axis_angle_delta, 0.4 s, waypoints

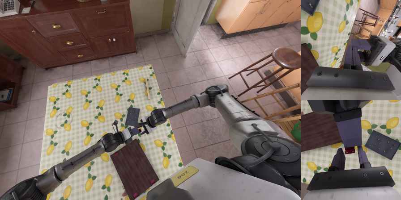R 300 -14 154, 0 65 -76, 100 0 0, 36. L 309 21 166, 0 -82 -57, 0 -57 82, 0. Base. Camera 209 -27 872, 32 -17 -93, -48 -88 0

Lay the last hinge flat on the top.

right position: 0.8 -2.6 2.2; rotation: -0.31 0.07 -0.95 3.1
left position: -0.3 2.1 1.0; rotation: 0.59 0.01 -0.81 4.8; gripper: 0.0
